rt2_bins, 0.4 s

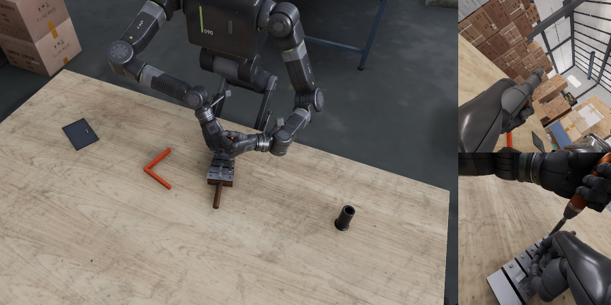R 373 160 54, -18 18 -97, 69 72 0, 0, tips 18 40 105, 20 50 107, 7 45 64, -10 42 57, -22 41 52. L 450 161 223, -8 -98 17, -99 6 -11, 0, tips 69 -94 79, 22 -33 69, 5 -29 60, -12 -28 58, -29 -50 72. Base. Camera 1167 517 1083, -58 -25 -77, -40 91 1

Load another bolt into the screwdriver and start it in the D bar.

0 128 128 128 128 128 128 255 128 128 128 128 128 128 128 128 128 128 128 128 128 128 128 127 129 128 128 128 128 255 128 128 128 128 128 128 128 128 128 128 128 128 128 128 128 128 128 128
